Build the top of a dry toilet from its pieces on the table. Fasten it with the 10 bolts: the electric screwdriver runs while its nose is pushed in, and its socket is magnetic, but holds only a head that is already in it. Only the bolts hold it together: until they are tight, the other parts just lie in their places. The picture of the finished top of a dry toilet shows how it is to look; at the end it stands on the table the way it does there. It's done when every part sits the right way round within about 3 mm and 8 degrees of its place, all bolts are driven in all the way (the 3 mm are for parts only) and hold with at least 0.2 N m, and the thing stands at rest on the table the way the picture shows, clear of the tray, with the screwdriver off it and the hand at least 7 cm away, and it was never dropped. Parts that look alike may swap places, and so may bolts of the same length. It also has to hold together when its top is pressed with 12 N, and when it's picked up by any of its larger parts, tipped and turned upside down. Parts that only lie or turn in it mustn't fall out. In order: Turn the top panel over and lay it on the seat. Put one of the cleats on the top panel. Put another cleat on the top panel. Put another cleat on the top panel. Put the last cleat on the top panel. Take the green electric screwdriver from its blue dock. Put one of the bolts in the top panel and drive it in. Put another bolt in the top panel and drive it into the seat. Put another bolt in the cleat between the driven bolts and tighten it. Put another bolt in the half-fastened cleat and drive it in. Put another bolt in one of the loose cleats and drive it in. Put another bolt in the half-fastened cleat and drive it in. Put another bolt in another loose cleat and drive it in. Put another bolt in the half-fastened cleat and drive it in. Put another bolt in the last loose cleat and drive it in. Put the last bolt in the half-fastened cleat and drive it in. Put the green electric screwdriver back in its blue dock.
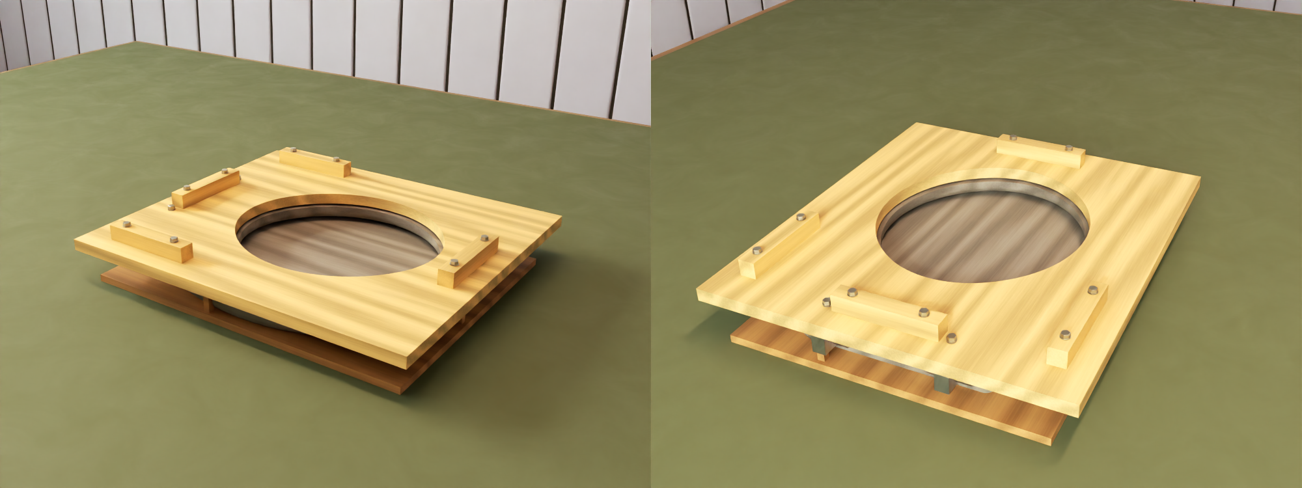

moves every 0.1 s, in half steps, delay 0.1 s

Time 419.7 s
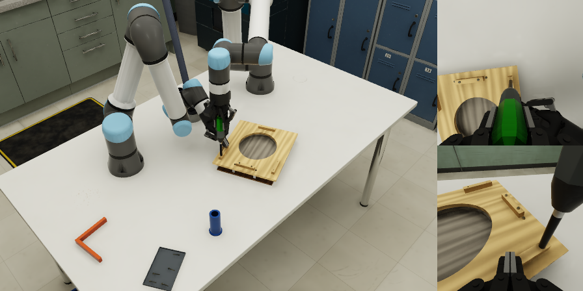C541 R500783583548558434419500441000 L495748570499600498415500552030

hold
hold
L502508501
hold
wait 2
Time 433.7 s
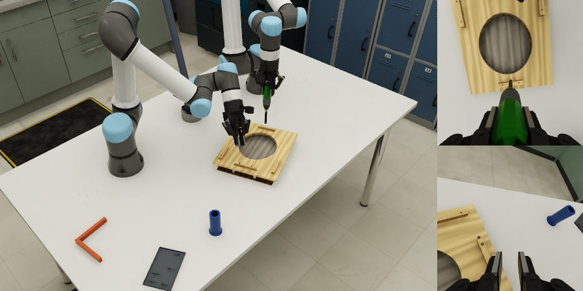C541 R515758554509572432427458446020 L547740616499600497415501553030

R512462418509504534500 L545506563
R507470415511504535500 L528502536
R502476417511504533500
R497480417514504533500 L500498500
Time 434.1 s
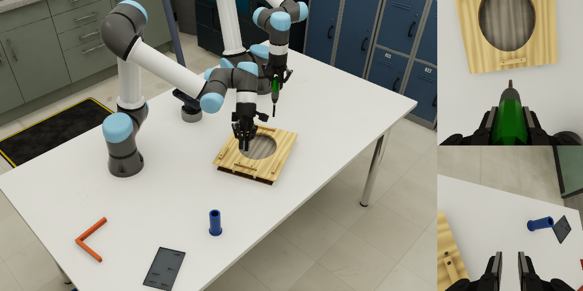C541 R517750536488577437439444444020 L555741626500600498415501553030

R492484418516506534500
R486490420518506530500 L500498500
R480496414521504529500
R473500415522504530500
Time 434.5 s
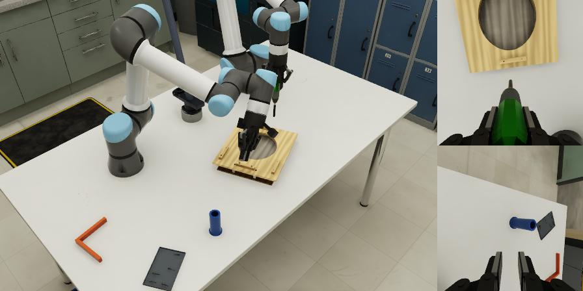C541 R516748521469579446449439439020 L555741626500600498415501553030

R471504419523506528500
R468506419524506527500
R464510419525506525500
R459514424527506521500
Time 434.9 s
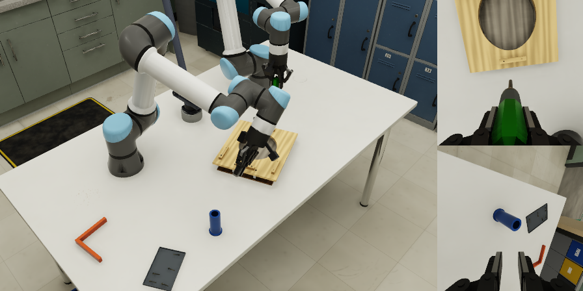C541 R509748502451578462460441430020 L555741626500600498415501553030

R457520424530506521500
R452524424530506521500
R448530429531508519500
R442532435530508516500
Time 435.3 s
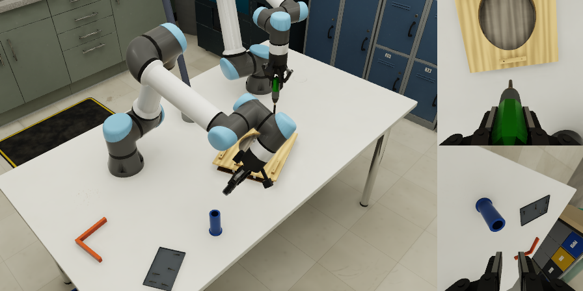C541 R500752486437576481465452420020 L555741626500600498415501553030

R439536440531508514500
R436542441533508511500
R435548447534508509500
R430554449532508508500
